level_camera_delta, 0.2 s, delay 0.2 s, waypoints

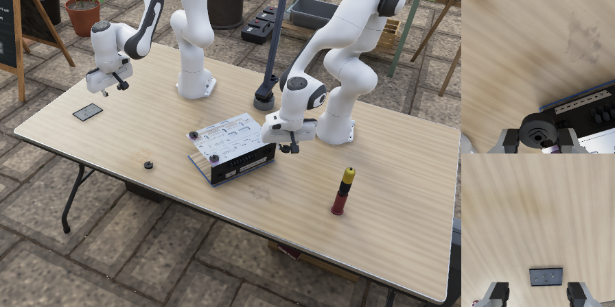R -437 1007 1450, 1 100 0, -67 1 -74, 56. L 260 1047 1187, 1 100 0, -99 1 -14, 36. Camera 1215, 3 68 73, 100 -5 0

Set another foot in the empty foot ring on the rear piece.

R461502540500497501500 L489485519500506501490
